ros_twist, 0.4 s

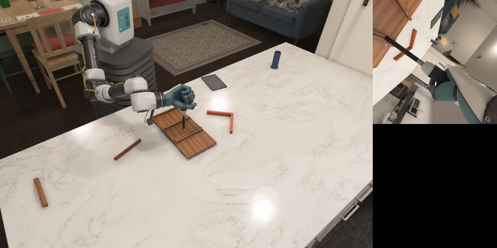R 667 -250 211, 96 25 -9, -26 97 -6, 0, tips 35 62 104, 20 36 71, 5 35 70, -9 31 65, -24 37 54. Base. Camera 1059 -962 832, -40 63 -67, 85 53 -1

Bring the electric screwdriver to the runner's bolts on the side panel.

twist: {linear: {x: 0.052, y: 0.081, z: -0.025}, angular: {x: 0.00, y: 0.00, z: 0.00}}
gripper: {position: 0.000}
thumb: {thumb_x: 0.000, thumb_y: 0.000, thumb_z: 0.000}
index: {index_x: 0.000, index_y: 0.000, index_z: 0.000}
middle: {middle_x: 0.000, middle_y: 0.000, middle_z: 0.000}
ring: {ring_x: 0.000, ring_y: 0.000, ring_z: 0.000}
little: {little_x: 0.000, little_y: 0.000, little_z: 0.000}
cmd_vel: {linear: {x: 0.000, y: 0.000}, angular: {z: 0.000}}
